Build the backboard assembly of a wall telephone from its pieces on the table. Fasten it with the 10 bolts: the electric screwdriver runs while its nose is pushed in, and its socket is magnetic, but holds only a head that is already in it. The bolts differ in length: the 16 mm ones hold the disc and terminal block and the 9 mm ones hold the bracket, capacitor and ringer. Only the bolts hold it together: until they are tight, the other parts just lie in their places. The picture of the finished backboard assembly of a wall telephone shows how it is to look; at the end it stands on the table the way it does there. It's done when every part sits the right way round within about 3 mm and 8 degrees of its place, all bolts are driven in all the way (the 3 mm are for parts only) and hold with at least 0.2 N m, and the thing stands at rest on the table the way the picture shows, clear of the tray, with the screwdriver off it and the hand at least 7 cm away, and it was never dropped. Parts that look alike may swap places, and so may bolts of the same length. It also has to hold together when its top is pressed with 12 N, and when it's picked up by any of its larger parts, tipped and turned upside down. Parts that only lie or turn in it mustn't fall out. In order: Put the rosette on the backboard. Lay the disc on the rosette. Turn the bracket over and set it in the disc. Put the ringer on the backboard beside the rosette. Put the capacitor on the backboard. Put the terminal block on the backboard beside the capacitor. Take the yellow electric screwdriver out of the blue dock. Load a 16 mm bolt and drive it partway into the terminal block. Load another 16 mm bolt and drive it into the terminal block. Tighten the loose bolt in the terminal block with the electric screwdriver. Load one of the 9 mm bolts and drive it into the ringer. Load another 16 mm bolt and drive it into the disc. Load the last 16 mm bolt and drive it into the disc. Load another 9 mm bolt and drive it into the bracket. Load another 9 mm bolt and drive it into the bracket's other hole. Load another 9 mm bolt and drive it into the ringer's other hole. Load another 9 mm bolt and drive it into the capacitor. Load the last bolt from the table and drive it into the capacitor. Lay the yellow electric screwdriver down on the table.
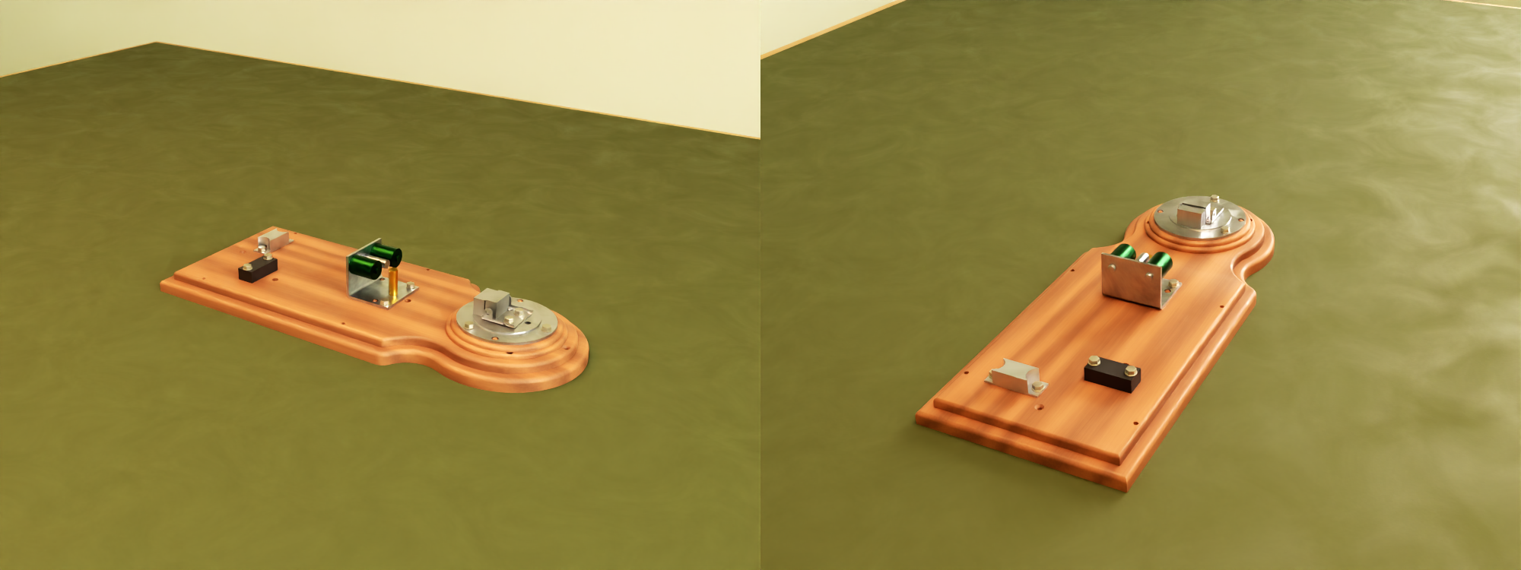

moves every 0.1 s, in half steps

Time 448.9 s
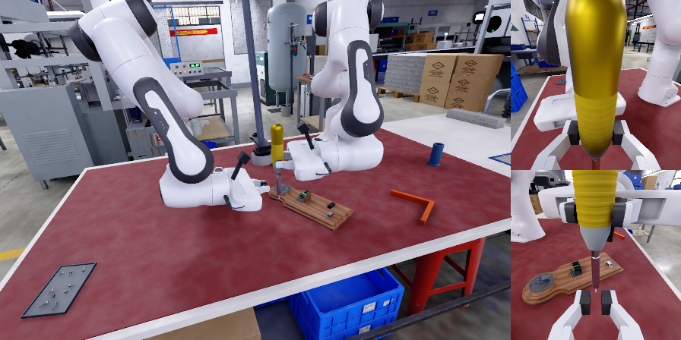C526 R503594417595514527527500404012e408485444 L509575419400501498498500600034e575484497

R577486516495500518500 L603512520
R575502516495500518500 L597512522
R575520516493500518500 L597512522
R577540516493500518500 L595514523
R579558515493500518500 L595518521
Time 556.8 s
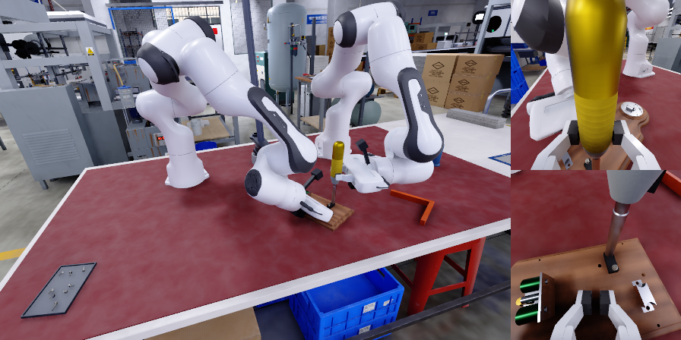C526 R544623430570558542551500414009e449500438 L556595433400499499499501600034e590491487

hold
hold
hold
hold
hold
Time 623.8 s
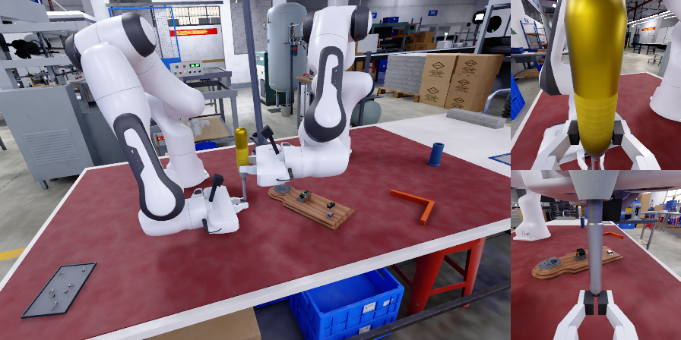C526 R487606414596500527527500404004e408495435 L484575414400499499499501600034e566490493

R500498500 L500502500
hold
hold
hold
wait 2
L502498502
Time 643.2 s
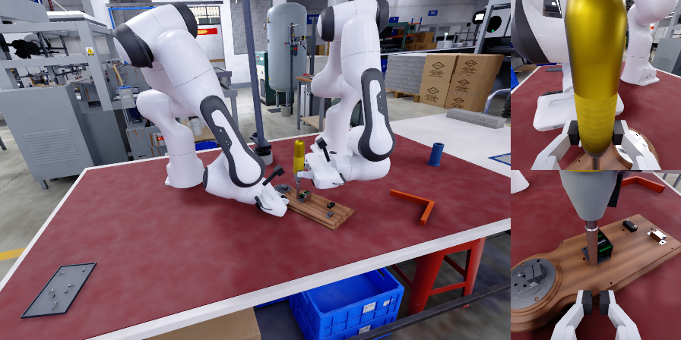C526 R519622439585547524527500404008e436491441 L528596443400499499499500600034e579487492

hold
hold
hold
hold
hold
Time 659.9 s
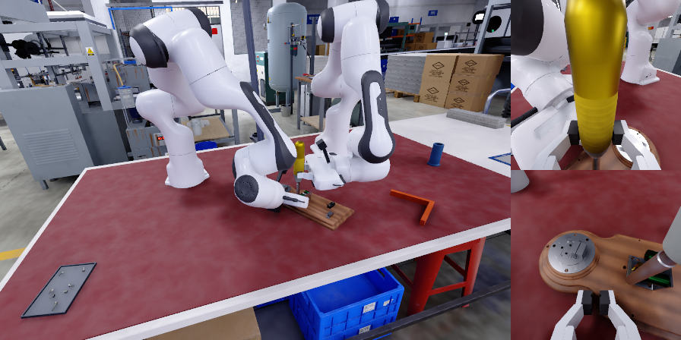C526 R518623445540557571587500451008e445493442 L528597443400499499499500600034e579488491

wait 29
L500502500
L500498500
L500494502
L500490502
L500486500
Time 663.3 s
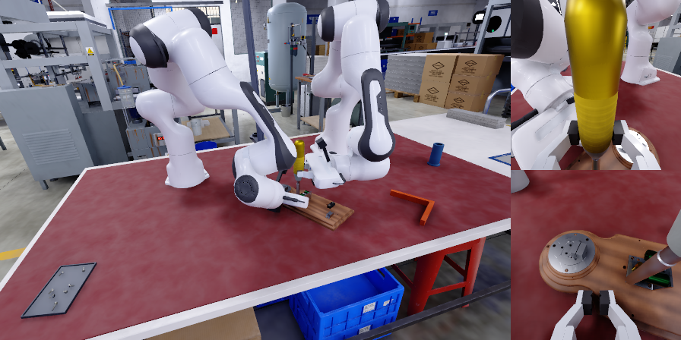C526 R518623445540557571587500451008e445493442 L528596443400499499499501600034e579487492

R500500500 L500482500
R496494494 L500488500
R489486487498498500497 L500492500
R472476472494498500500
R456472461492498500500
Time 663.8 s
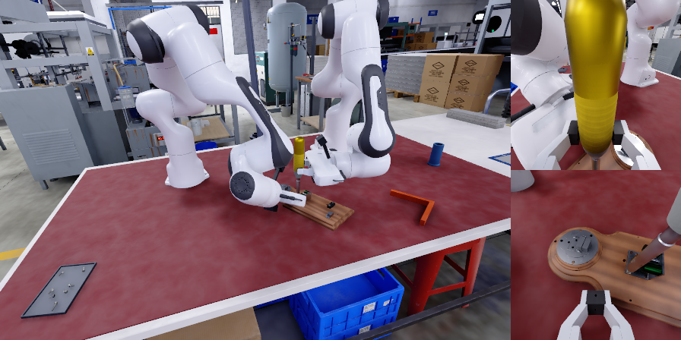C526 R514620441540559570588499452000e443490444 L528593443400499499499500600034e579485494

R437476450488496501500
R425482444484492501500
R414484439482490501500
R410486437480490499500 L500498500
R408488439480490501500
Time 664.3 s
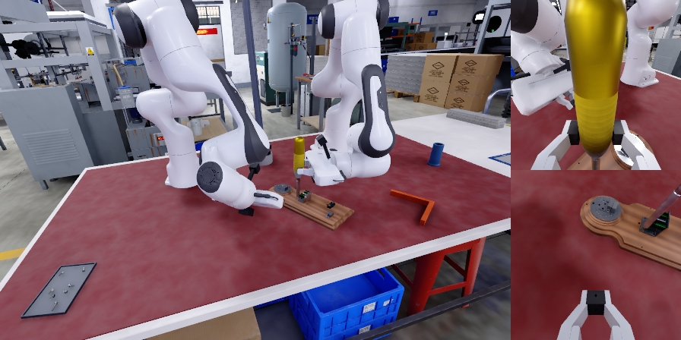C526 R493615425535570563591491459000e435483449 L528593443400499499499500600034e579485494

R408490441480490501500
R408492441480490501500
R408494441480490503500
R410494439480490503500
R410496441480490503500
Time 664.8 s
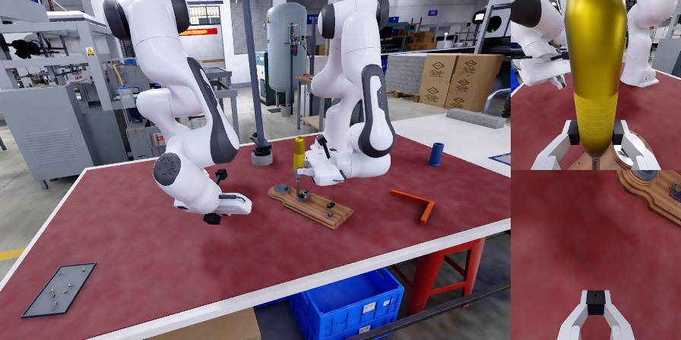C526 R471613411530579553594486468000e428478453 L528593443400499499499500600034e579485494

R408498439480490503500
R410498439480488503500
R406498435480488503500
R404500437480488505500
R402502438480488505500
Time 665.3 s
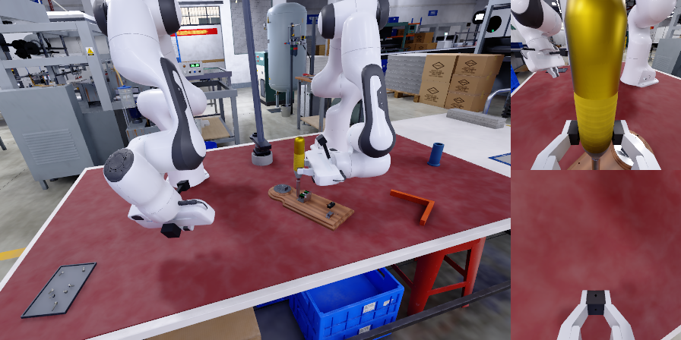C526 R446613395523588541597483481000e422478453 L528593443400499499499500600034e579485494

R408502437480488505500
R408506439480488505500
R412510439480488505500
R412514439482488507500
R414514439482488507500
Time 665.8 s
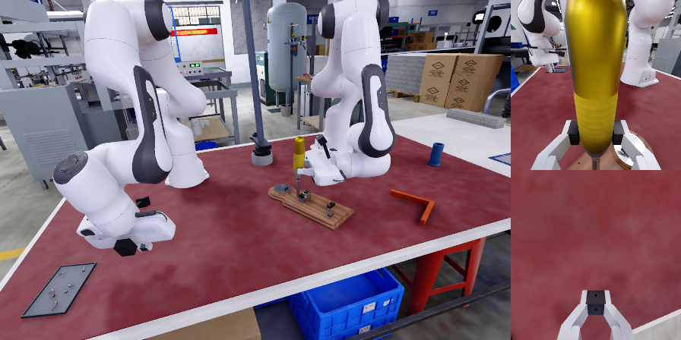C526 R422614378515595527599485496000e417481448 L528593443400499499499500600034e579485494

R412514437482488507500
R410514435480488507500
R410516437480488507500
R410518439482488507500
R410520437482488507500
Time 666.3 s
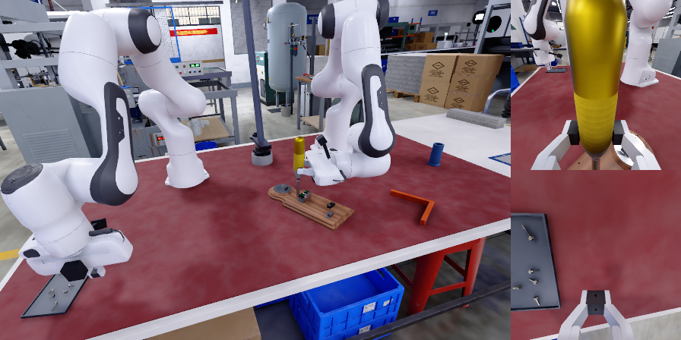C526 R396619360506599512599492510000e410488441 L528593443400499499499500600034e579485494

R412520437482488507500e464538472
R419520445484488507500
R431518452486490507500
R454512465488494505500
R471508478492496504500
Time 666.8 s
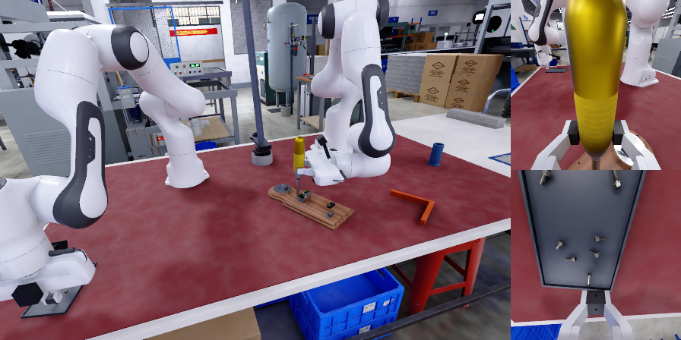C526 R379623349501600502598499519000e403497435 L528593443400499499499500600034e579485494

R487504489
hold
hold
hold
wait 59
R498504500500506500500
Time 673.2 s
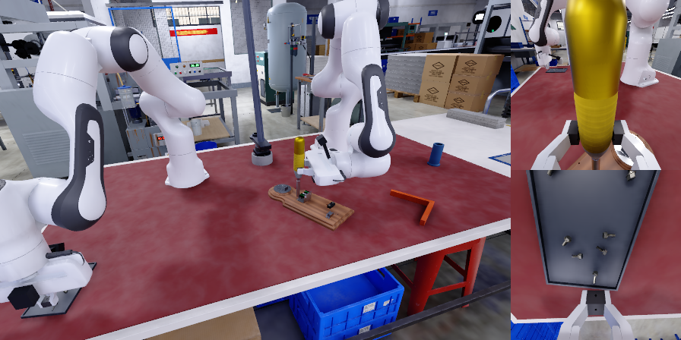C526 R377623347500600500598500520000e402498434 L528593443400499499499500600034e579485494

R498508500500514500500
R498514500500518500500
R500516500500518500500
R500514500500514500500
R500508500
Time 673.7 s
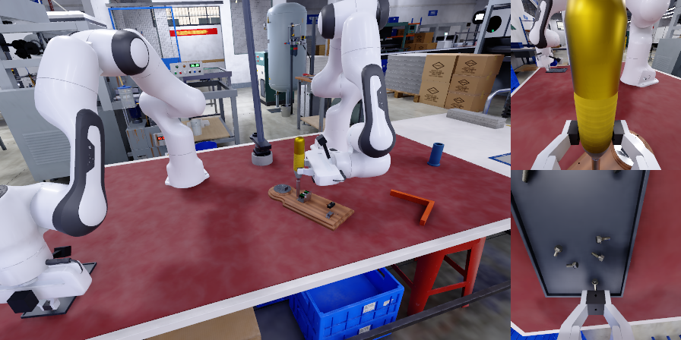C526 R377626347500600500600500506000e403500433 L528593443400499499499500600034e579485494

hold
R500502502
R500502504
R498500508
R499498510
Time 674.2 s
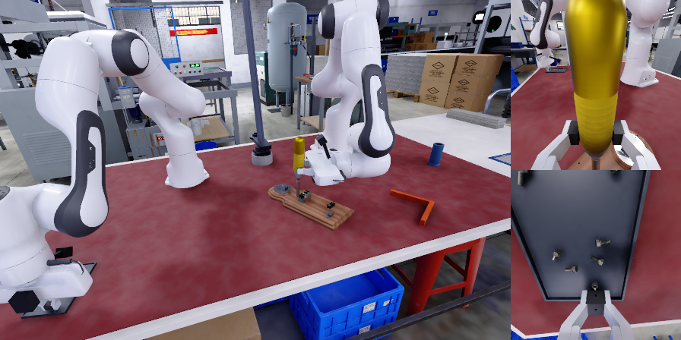C526 R377627348500600500600500506000e403500433 L528593443400499499499500600034e579485494

R499498512
R501500510
R498498506500500500509
R500492500
R500486498
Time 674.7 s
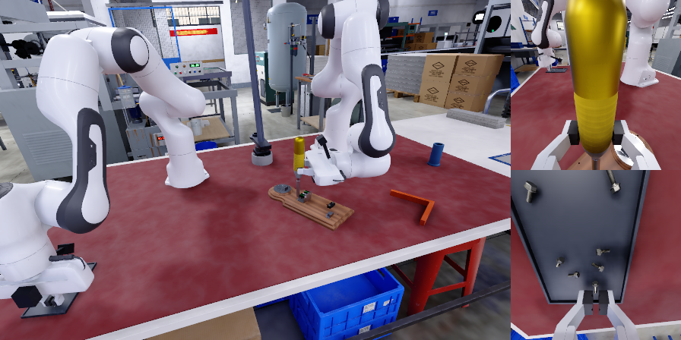C526 R376626350500600500600500506008e403498434 L528593443400499499499500600034e579485494

R502486498
R500490500
R500494500
hold
hold
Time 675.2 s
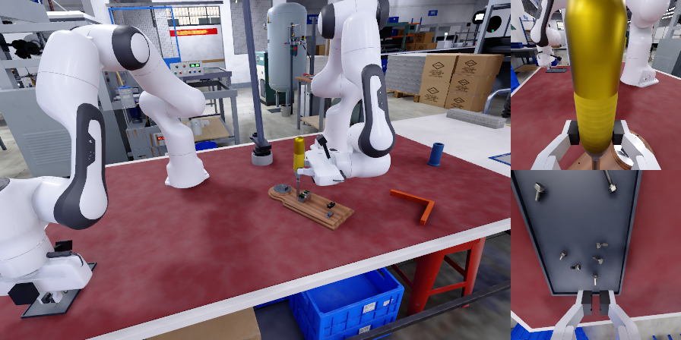C526 R377624350500600500600500506008e403497435 L528593443400499499499500600034e579485494

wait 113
R500502500
R500506500
R500510500
R500512500
R498512500
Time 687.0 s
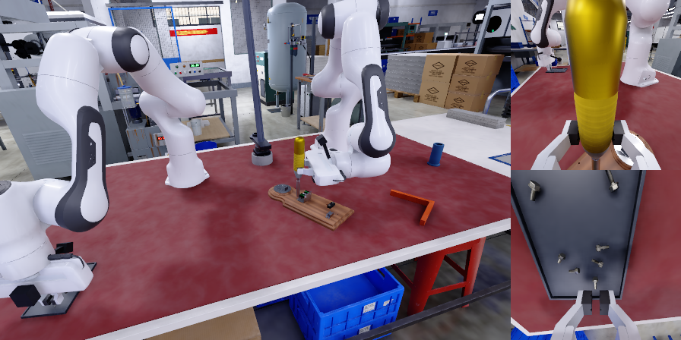C526 R377625350500600500600500506008e403498434 L528593443400499499499500600034e579485494

R498512500
R500510500
R502508500
hold
R500502500
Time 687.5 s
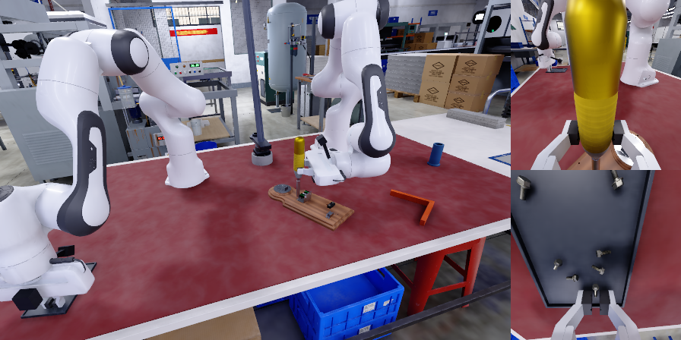C526 R376628350500600500600500506008e403499433 L528593443400499499499500600034e579485494

hold
R500502500
hold
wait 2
R500500500500500500492
hold
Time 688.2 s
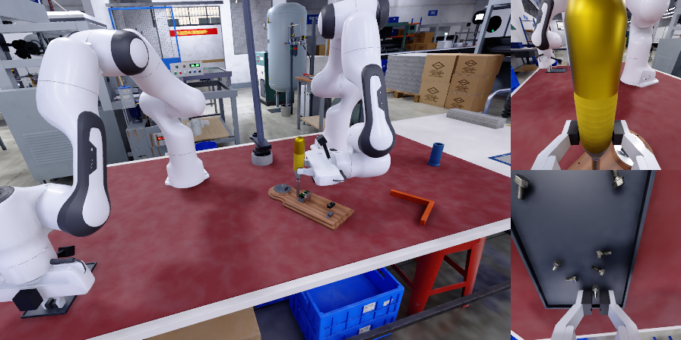C526 R376628350500600500600500506008e403500433 L528593443400499499499500600034e579485494

hold
hold
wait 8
R500498500500500500509
R500494500
R500488500
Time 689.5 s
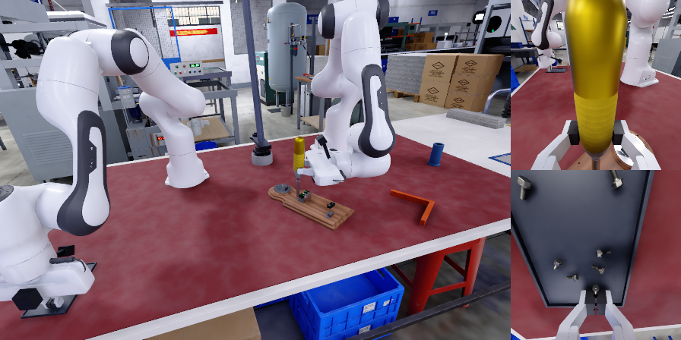C526 R376627350500600500600500506002e403499433 L528593443400499499499500600034e579485494

R500480500
R500476500500500500509
R500480500
R500488498500500500509
R500494498
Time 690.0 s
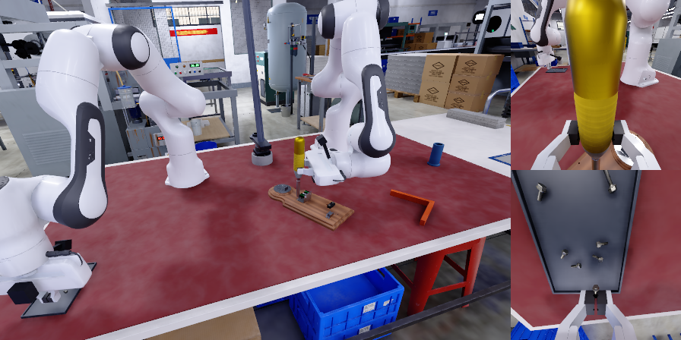C526 R376623350500600500600500506003e403497435 L528593443400499499499500600034e579485494

hold
hold
hold
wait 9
R506500506502502496500
R517498511504506492500
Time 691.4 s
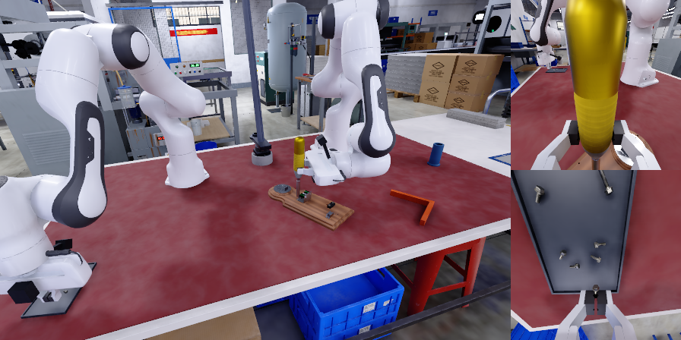C526 R377623350502600501600498505003e403496435 L528593443400499499499500600034e579485494

R535496522505512486500
R558492535509520479500
R575490548512526471500
R589488553516530467500
R593486555518530465500
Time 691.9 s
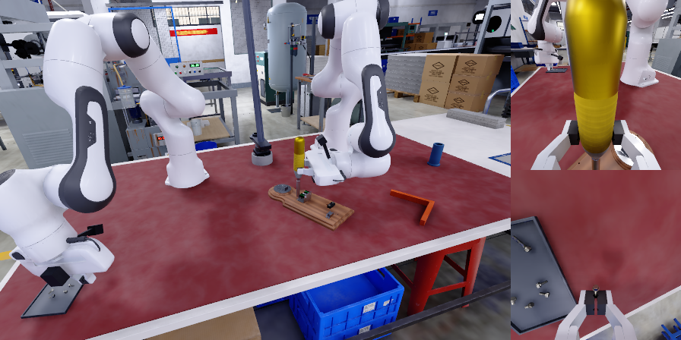C526 R395620361525597507596477482003e403491440 L528593443400499499499500600034e579485494

R597486554520530465500
R597484554524530465500 L500494500
R597482556526530464500 L500484498
R595482557528528464500 L492470492
R593486555530526466500 L477460483
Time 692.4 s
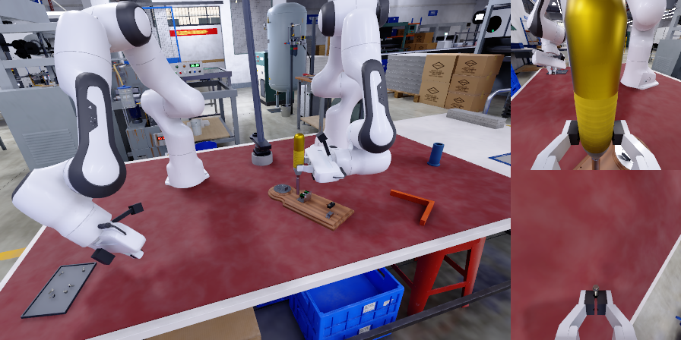C526 R421616376556581516576458450003e403485445 L526589442400499499499500600034e580483496

R593488553530524468500 L458456472
R589486551530522470500 L444458459
R587486551532522468500 L431462450
R591484553534520468500 L423462444
R595484557536518468500 L421462443
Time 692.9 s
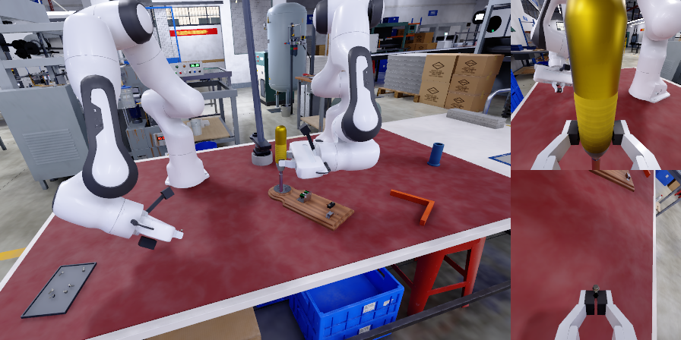C526 R445613390579557522551459424003e404484446 L510579430400499500500500600034e576482499

R595484557538516470500 L423462444498498500500
R593484557540516470500 L425466446e470512496
R595482555540514470500 L429470448
R595484555542510470500e491524477 L435476458
R595486555542508470500 L448484467
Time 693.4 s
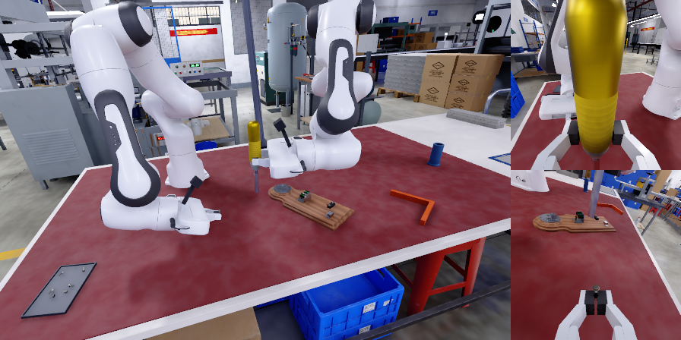C526 R467609403592529527534477409003e404488443 L493572418400499499499500600034e570485497

R589488551540508472500 L459492478
R583486545537504474500 L471500488
R564488534529502480500 L482504493
R541492524519502487500 L488504495
R521496513510502491500
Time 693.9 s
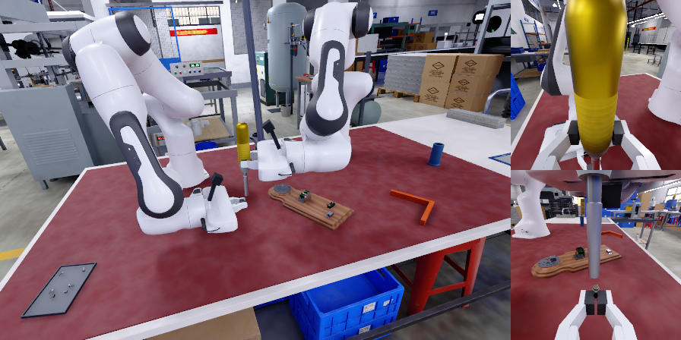C526 R486605414596501527527500404003e404495436 L485571414400499499499500600034e567488495

hold
R500500502
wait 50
L500502500
L500504500
L500508502
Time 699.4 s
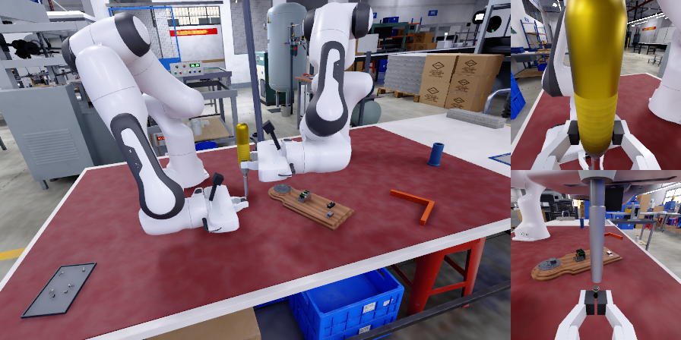C526 R487605414596500527527500404003e404495436 L485572414400499499499500600034e567488495

L500508500
L500510500
L500510500
R500498500500500500509 L500508500
L500506500
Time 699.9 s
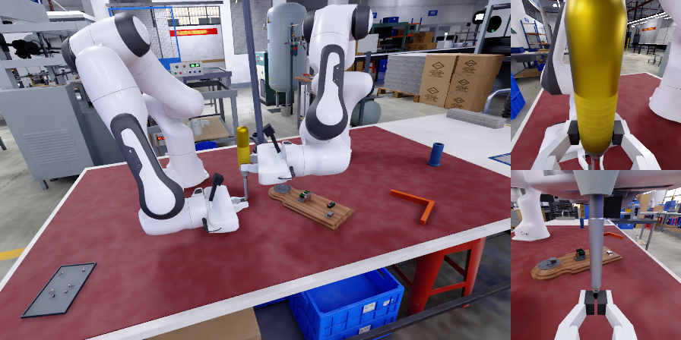C526 R487606414596500527527500404003e404496436 L485574414400499499499501600034e566489494

R502498500 L502502500
L500500502
L498496500
L496494500
L494494498
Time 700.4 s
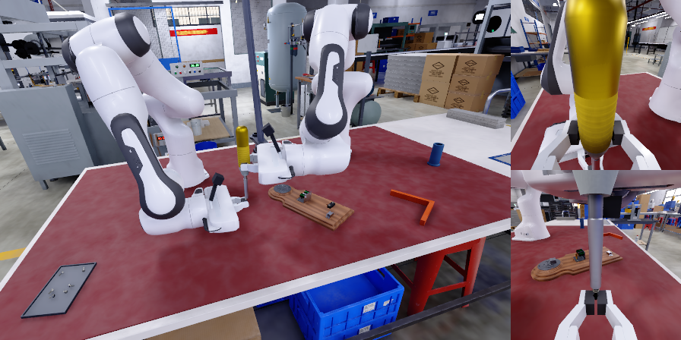C526 R487605414596500527527500404003e404495436 L485573414400499499499500600034e566489494

R500498500 L494498498
L496504500
L500506500
R500500500 L500508500
L500508502
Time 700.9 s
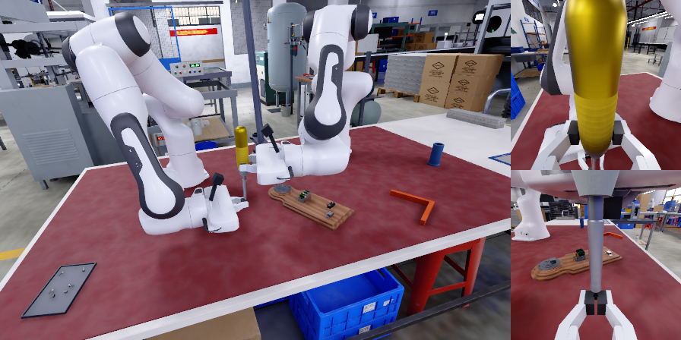C526 R487605414596500527527500404003e404495436 L484574414400499499499501600034e566490494

L500508502
L500508502
L500510500
L498508502
L500504502
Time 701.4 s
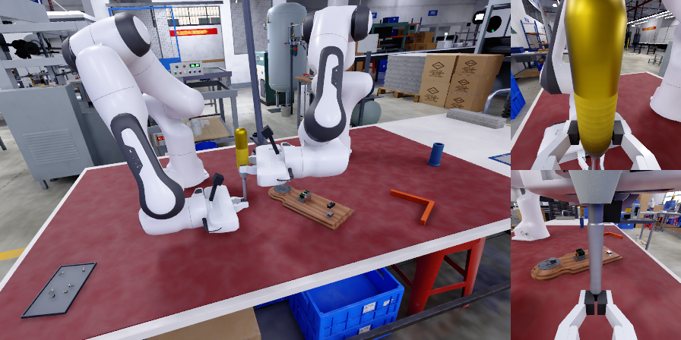C526 R487606414596500527527500404003e404495436 L484575414400499499499501600034e566490493

R500498500
L500502502
L500500502
hold
hold
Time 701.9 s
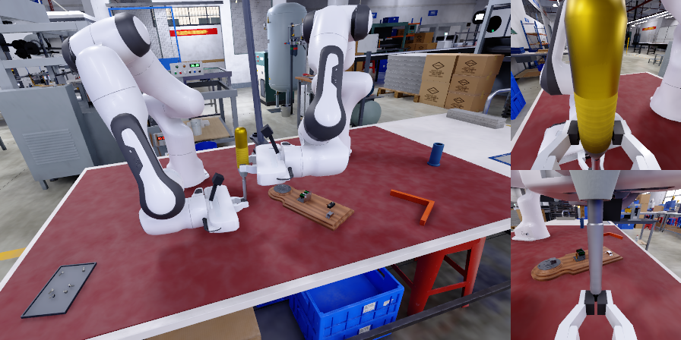C526 R487606414596500527527500404003e404495436 L484574414400499499499501600034e566490494

hold
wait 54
R500498500500500500515
R500498500500500500512
hold
hold
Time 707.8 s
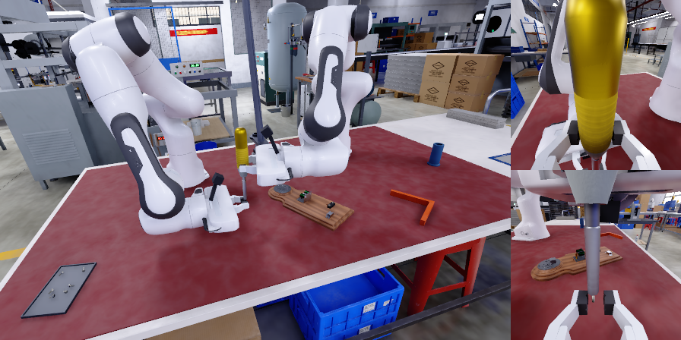C526 R487605414596500527527500404015e404495436 L484575415400499499499500600034e566490493

hold
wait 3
L502498500
L506496502
R500496504 L516494507
R503488512500500502500 L525492517500498500500
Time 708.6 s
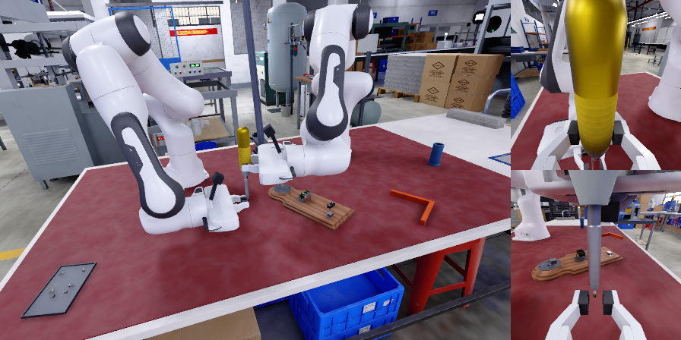C526 R487605415596500527527500404015e404495436 L486574415400499499499500600034e567489494

R507474526498500508497 L534494532500496500500
R515458543497500512500 L539500554500494500500
R519450559495498516500 L542506572500490500500
R522454567495498518497 L541512584502488500500
R524464571495500520500 L539514592500488500500
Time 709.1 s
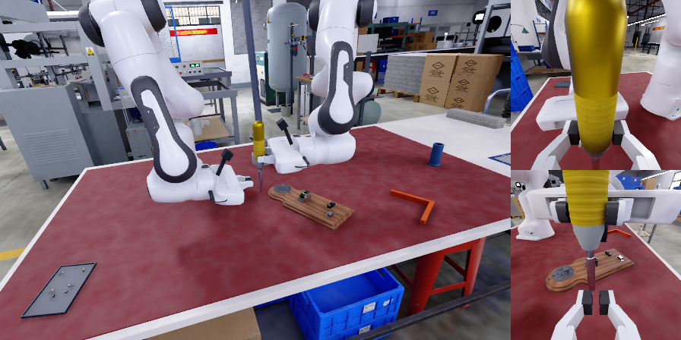C526 R491594428595514527527500404008e413479451 L497576432401499489489500599034e572480503

R524482575493500520500 L540518596500488500500
R524502577493498520500 L540518598500488502500
R522524577493498522500 L538518598502488502500
R522546577493500522500 L535520592502488500500
R524568577493500522500 L533522582500490500500
